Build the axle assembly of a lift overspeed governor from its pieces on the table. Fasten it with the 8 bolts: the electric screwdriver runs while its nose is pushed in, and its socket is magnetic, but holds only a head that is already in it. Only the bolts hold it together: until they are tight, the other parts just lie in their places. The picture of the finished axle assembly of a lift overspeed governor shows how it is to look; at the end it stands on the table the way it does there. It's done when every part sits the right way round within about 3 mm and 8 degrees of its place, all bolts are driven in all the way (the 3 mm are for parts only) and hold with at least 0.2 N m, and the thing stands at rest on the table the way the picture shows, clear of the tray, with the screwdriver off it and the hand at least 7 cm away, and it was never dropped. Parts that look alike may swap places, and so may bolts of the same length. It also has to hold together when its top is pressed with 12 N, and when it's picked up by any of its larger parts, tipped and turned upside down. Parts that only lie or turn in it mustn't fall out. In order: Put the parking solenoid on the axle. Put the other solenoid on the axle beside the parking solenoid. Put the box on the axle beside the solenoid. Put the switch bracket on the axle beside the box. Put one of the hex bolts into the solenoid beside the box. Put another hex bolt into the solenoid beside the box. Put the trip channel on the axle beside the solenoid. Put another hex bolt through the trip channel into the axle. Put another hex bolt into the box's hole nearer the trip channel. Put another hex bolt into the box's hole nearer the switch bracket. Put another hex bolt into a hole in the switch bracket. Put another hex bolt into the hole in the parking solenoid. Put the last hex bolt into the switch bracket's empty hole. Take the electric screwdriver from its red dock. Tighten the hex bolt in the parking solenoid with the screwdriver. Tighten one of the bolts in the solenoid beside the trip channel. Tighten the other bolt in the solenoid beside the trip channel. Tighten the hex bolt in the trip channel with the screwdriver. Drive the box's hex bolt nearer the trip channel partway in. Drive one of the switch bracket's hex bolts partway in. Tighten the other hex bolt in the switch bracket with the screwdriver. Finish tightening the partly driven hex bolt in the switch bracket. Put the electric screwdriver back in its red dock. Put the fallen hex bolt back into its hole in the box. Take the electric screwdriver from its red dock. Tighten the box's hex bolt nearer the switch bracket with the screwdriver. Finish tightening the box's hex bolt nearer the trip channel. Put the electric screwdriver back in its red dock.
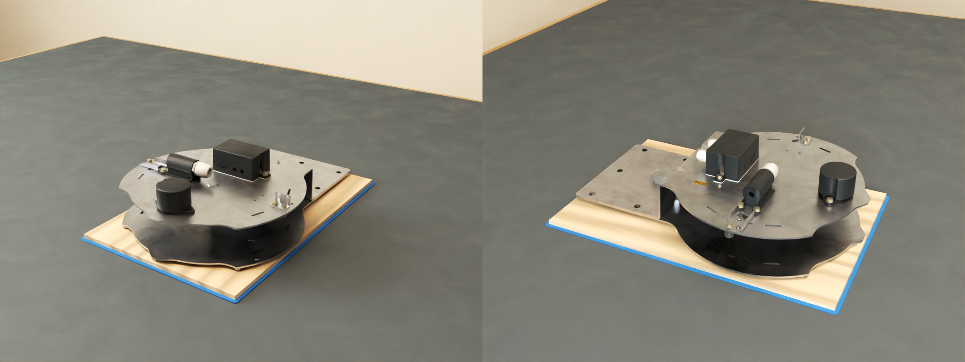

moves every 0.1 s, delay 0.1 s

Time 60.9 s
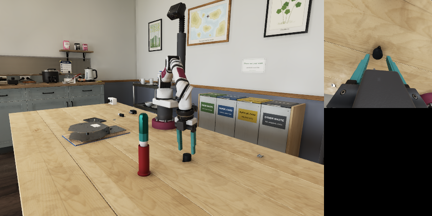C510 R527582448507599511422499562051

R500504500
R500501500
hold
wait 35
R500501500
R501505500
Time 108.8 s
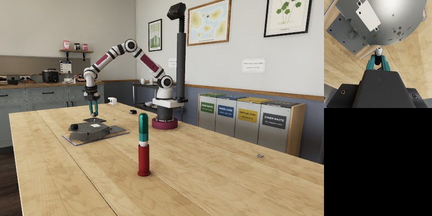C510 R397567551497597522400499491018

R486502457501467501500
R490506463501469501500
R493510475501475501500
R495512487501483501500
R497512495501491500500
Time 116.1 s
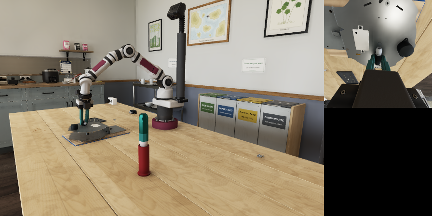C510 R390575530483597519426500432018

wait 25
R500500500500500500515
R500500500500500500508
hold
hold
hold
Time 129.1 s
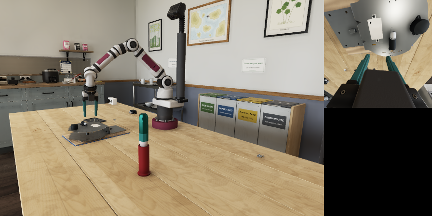C510 R396566546488597521411499454057

R521501550500516498500
R522502550500516499500
R522503550500516499500
R522503550500515499500
R522502549500515499500
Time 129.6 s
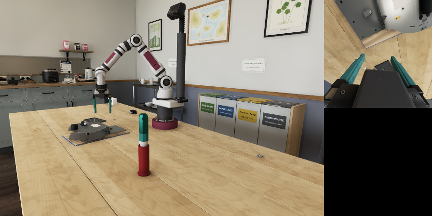C510 R408567571495598521402499481079

R521502549500516499500
R520504549500516499500
R519505549501515499500
R517505549501515499500
R516505549500516500500
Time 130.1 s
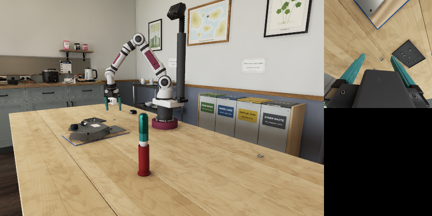C510 R418568594501598519400500506079

R516505550500516500500
R515506551500515500500
R514506551501515500500
R513506551501516500500
R512506551501516500500
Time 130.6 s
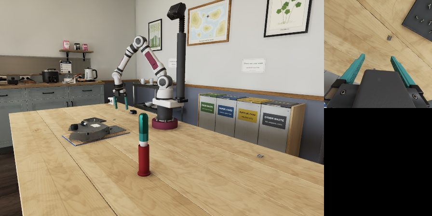C510 R427571622506599516407500537079

R512507552500515500500
R512508552500515500500
R513510552501516500500
R514511551501517501500
R513513550501518501500
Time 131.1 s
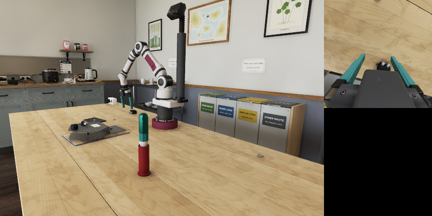C510 R433575645510599512420501559079

R512515547500518501500
R510518537501516501500
R507520523501512500500
R504516511501507500500
R502511505
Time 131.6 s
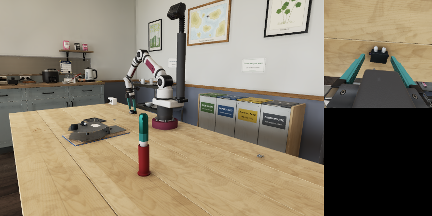C510 R439584668512599507443501582079

hold
hold
R499501500
hold
hold
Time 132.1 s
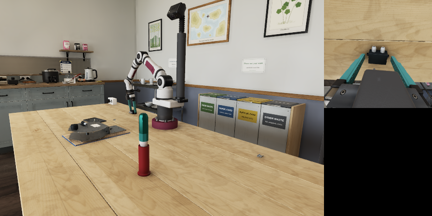C510 R440586669512599507445500583079

hold
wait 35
R501503501
R502506501
R502507501
R501505500
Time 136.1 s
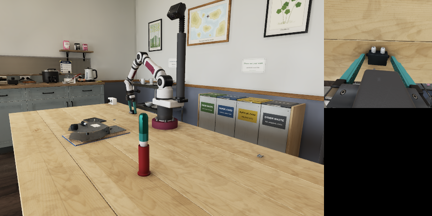C510 R440588669512599507445500583079

hold
R500501500
hold
R500500500500500500492
hold
hold
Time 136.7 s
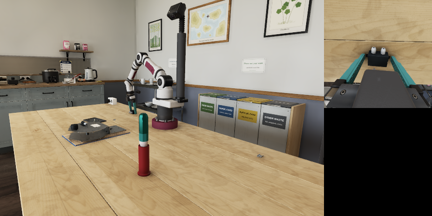C510 R440589669512599508445500583079

R500500500500500500492
R500500500500500500492
R500500500500500500492
R500500500500500500492
R500500500500500500492
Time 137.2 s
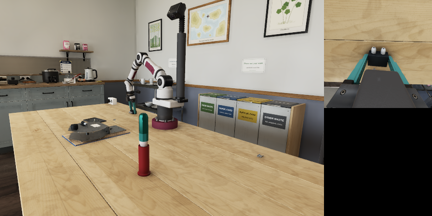C510 R440589669512599508445500583059

hold
hold
R500500500500500500492
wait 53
R500499500
R500494500
R500489499500502500500
R499484493500510501500
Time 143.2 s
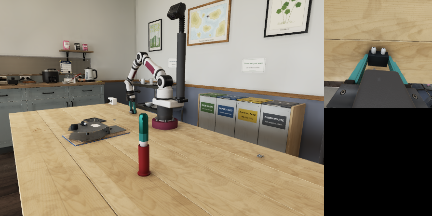C510 R440588669512599508445500583056

R497482484501518503500
R494482470501525504500
R493484458501529504500
R491487451500530503500
R491490449499529503500
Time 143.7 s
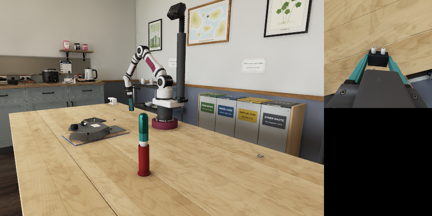C510 R437579654509599507482495598056

R492492448499528503500
R492492447499528503500
R492492447499527503500
R491493447499527503500
R491494447498527503500
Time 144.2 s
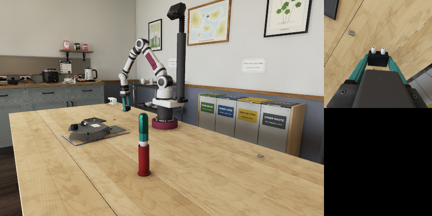C510 R432574627506600505533493594056

R492494447498527503500
R491494447498527503500
R490494448497527504500
R489494448496527504500
R488494448495527504500
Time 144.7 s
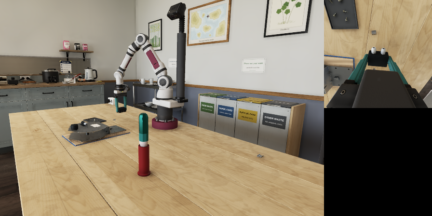C510 R426571600502600502574497567056

R487495448495528503500
R487496448496528502500
R486497448496528502500
R484498448495528502500
R484499448495527501500
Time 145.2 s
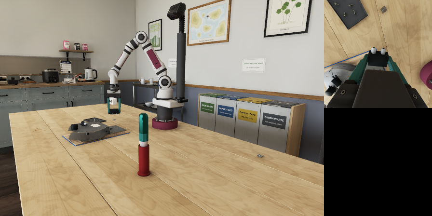C510 R418569573497600498597503522056

R485499447496527501500
R484499448496528501500
R483499449495529501500
R483500449494529501500
R484501450494530501500
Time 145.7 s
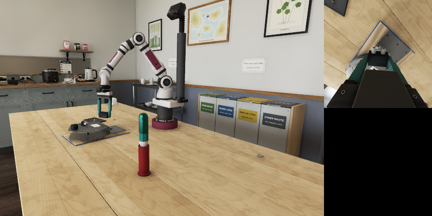C510 R410568550495600496597504476056

R487503455495531501500
R489505461495529501500
R492509474495522500500
R495512486496515500500
R497511494
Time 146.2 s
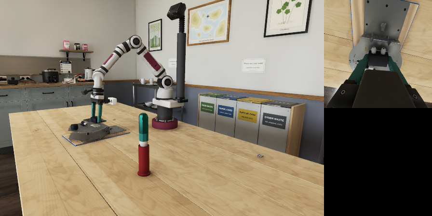C510 R404571530491599492571500429056

R499509498
hold
R500501500500501500500
hold
hold
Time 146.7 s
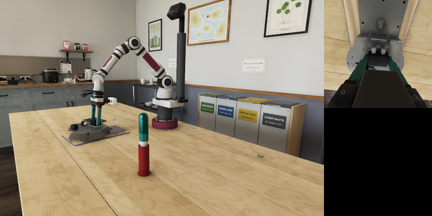C510 R404574529490599491568500426056

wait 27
R500501501
R500502501
hold
hold
hold
hold
hold
hold
hold
hold
hold
hold
hold
hold
hold
hold
hold
R500501500
R500502500
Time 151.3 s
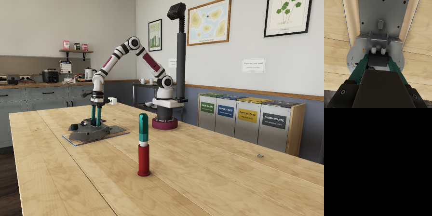C510 R404575529491599491568500426056

hold
R500501501
hold
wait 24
R500501500500500500514
R500501500500500500508
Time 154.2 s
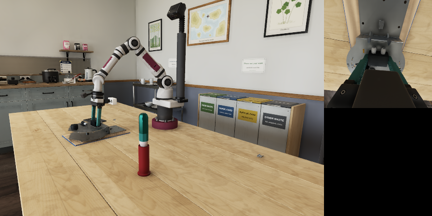C510 R403575529490599491568500426056

hold
hold
hold
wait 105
R501497500
R501493500
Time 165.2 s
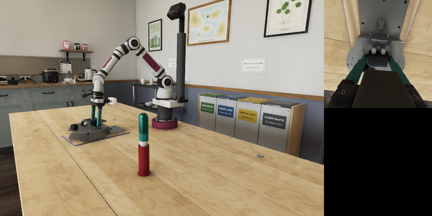C510 R404575529490599491568500426064

R501489500
R501486500
R501484502501498500500
R501482504501496500465
R503484512502490499500
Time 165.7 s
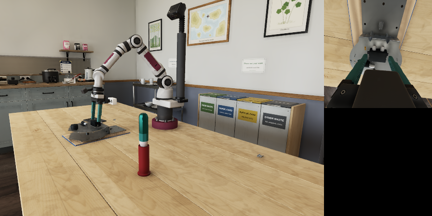C510 R404568530490599492569501428064

R507489524503482499500
R511494536504476499500
R513498545505473499500
R513501550505473498500
R513503552505473498500
